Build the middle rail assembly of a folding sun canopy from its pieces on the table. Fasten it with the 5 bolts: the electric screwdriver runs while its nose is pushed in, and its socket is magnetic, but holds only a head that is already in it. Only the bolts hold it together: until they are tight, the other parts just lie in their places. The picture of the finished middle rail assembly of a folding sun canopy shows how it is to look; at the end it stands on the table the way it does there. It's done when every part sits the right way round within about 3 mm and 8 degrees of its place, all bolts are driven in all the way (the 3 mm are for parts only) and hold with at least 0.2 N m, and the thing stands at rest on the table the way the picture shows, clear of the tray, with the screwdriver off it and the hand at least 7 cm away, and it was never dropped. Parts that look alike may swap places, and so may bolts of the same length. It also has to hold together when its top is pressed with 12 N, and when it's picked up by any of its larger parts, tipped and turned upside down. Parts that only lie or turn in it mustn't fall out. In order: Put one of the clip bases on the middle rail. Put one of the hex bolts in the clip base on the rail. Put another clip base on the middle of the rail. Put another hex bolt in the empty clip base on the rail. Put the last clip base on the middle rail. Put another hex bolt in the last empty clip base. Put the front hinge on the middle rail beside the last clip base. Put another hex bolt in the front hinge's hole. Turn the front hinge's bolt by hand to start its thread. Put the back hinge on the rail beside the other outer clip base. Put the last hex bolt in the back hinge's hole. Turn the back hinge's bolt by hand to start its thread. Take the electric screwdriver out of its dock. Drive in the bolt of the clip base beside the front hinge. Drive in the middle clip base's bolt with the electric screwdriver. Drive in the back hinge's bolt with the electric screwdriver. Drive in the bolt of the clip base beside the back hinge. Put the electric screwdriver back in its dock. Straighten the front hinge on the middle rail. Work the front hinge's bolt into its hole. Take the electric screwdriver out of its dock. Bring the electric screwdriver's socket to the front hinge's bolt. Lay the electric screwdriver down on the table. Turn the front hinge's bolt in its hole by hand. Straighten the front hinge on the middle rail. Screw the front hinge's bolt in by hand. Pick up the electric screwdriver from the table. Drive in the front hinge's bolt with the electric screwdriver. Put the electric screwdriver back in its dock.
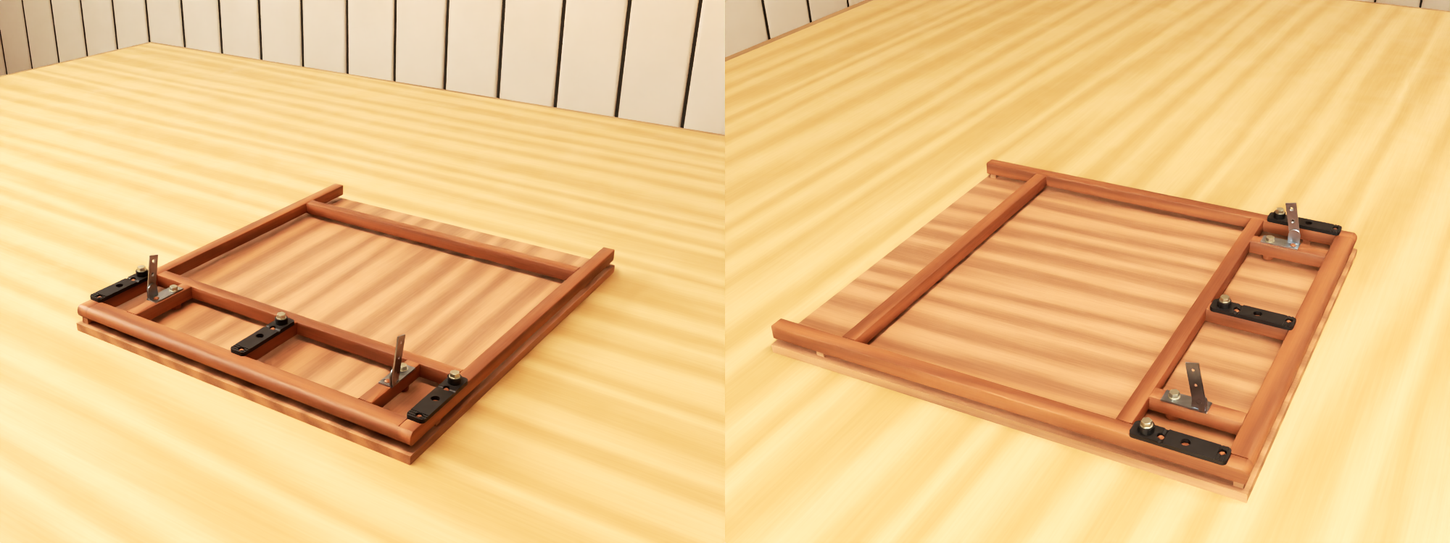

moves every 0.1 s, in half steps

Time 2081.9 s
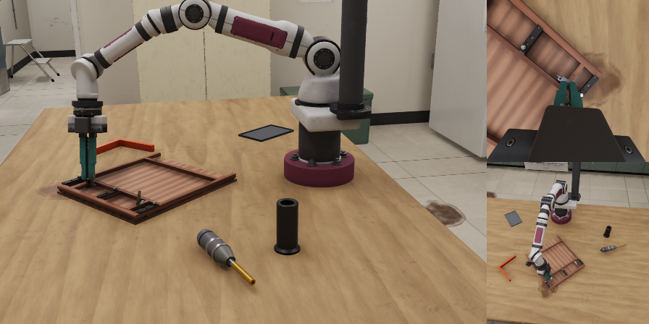C519 R409617564496597477400498509005

R504524493500496500500
hold
R504524493500496498500
R504524493500496498500
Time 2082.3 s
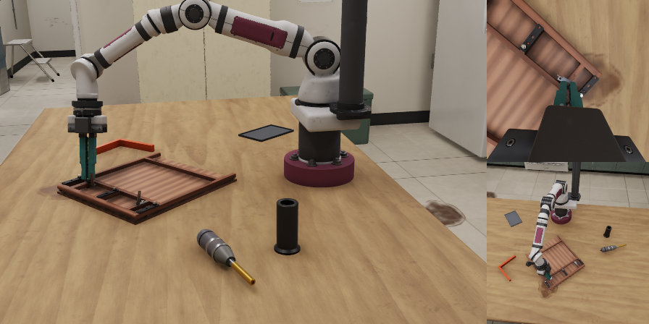C519 R409617564496597478400498507005

R504524493500496500500
R504524493500496500500
hold
R504524493500496500500
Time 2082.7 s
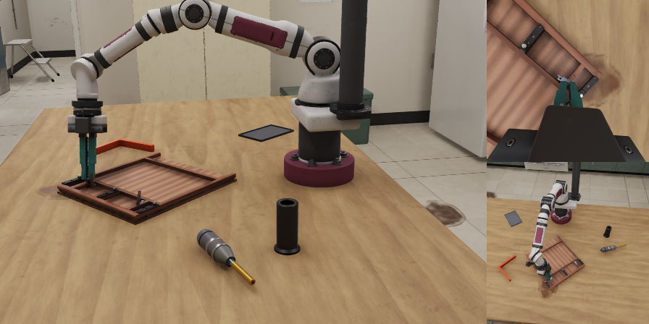C519 R409617564496597478400497506005

R503524495500494500500
hold
hold
R503522495500496498500
